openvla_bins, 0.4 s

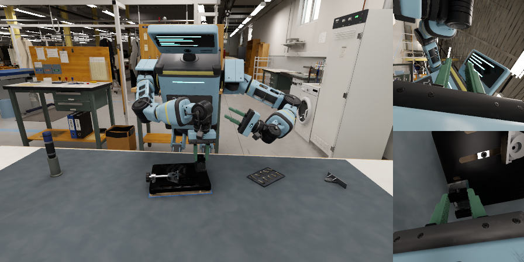R 20 114 921, -2 94 33, -99 2 -12, 36. L 143 -79 941, -90 -44 -9, 44 -84 -33, 28. Base. Camera 1271, 1 -94 -33

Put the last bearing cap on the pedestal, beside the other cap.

128 131 129 130 128 127 59 128 128 128 128 128 128 64 128 128 128
